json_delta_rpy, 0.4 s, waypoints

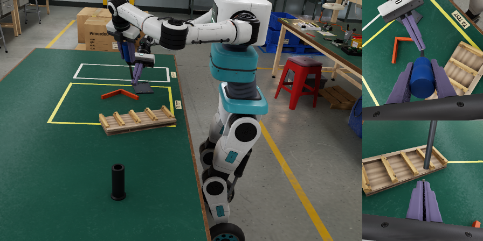R 487 -14 119, 14 82 -55, 99 -17 0, 2. L 504 76 269, -8 -45 -89, -90 42 -13, 35. Base. Camera 314 1519 724, -4 -89 -46, -100 0 7

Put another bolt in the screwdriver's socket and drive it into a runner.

{"right": {"position": {"x": 0.4, "y": -0.5, "z": -0.4}, "grip": 0.00}, "left": {"position": {"x": -2.0, "y": -8.0, "z": -14.0}, "rotation": {"roll": 0.2, "pitch": 0.0, "yaw": 0.6}, "grip": 0.00}, "base": {"forward": -0.1, "left": 0.0, "turn_left": 0.0}}
